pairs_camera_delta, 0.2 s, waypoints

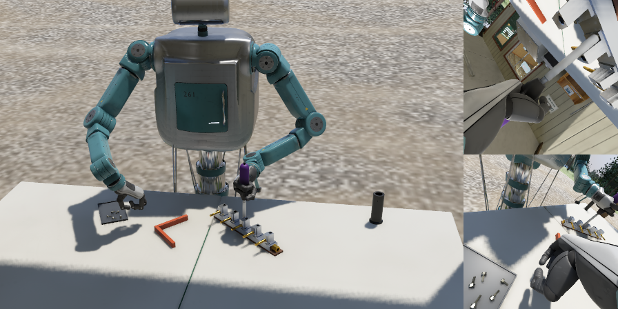R -359 200 1971, -16 83 54, 97 2 25, 2, tips 18 35 107, 18 60 108, 6 43 75. L 76 133 1820, 46 39 -80, 88 -11 45, 0, tips 35 -64 103, 20 -37 68, 5 -37 67. Base. Camera 1841, -2 -90 -43

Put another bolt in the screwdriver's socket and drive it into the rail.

R: position x=-32 y=+1 z=+12 rotation rx=-2.1 ry=-21.6 rz=-16.2 thumb thumb_x=+0 thumb_y=+0 thumb_z=+0 index index_x=+0 index_y=-1 index_z=+0 middle middle_x=+0 middle_y=+0 middle_z=+0 | L: position x=+0 y=+4 z=+3 rotation rx=-0.4 ry=+0.4 rz=-0.3 thumb thumb_x=-1 thumb_y=-2 thumb_z=-1 index index_x=+1 index_y=-8 index_z=-11 middle middle_x=+0 middle_y=-10 middle_z=-9 | base forward=-1 left=+0 turn_left=+0.0
